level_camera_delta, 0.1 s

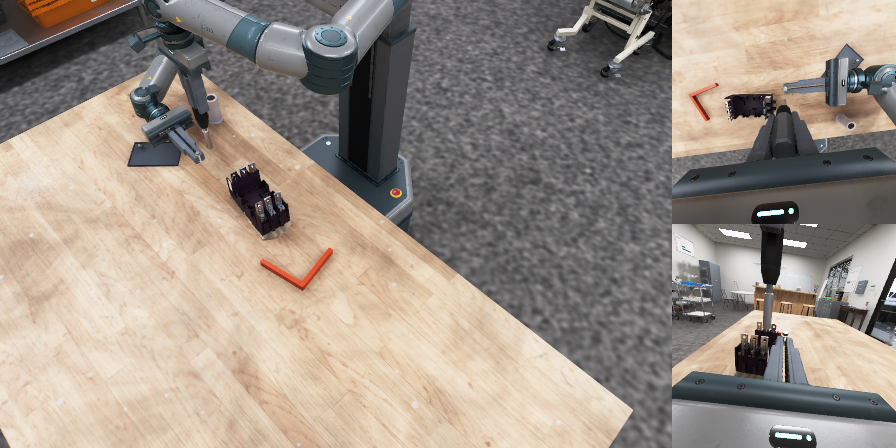R -359 938 899, 67 6 -74, -74 3 -67, 5. L -321 773 911, 1 100 1, -69 0 72, 29. Base. Camera 1083, 0 81 59, 100 0 0

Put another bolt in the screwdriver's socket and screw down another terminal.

R512518511493496497495 L500503500500499500471 B500500500
